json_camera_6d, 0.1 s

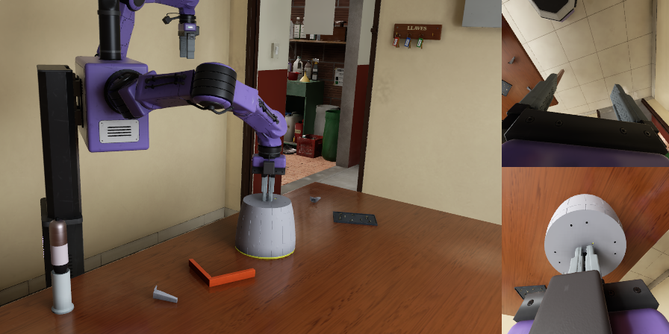R 48 86 1483, -4 97 25, -100 -5 3, 7. L -256 -448 2022, -4 97 26, -39 -25 89, 94. Base. Camera 619, 4 -97 -26
{"right": {"position": [0.048, 0.086, 1.483], "rotation": [-0.036, 0.245, -0.969, -0.999, -0.045, 0.026], "gripper": 0.007}, "left": {"position": [-0.256, -0.448, 2.022], "rotation": [-0.921, 0.063, -0.384, -0.387, -0.250, 0.887], "gripper": 0.094}, "base": [0.000, 0.000, 0.000]}

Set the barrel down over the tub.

{"right": {"position": [0.047, 0.087, 1.485], "rotation": [-0.050, 0.245, -0.968, -0.998, -0.049, 0.039], "gripper": 0.004}, "left": {"position": [-0.256, -0.448, 2.023], "rotation": [-0.921, 0.063, -0.384, -0.387, -0.250, 0.887], "gripper": 0.094}, "base": [0.000, 0.000, 0.001]}
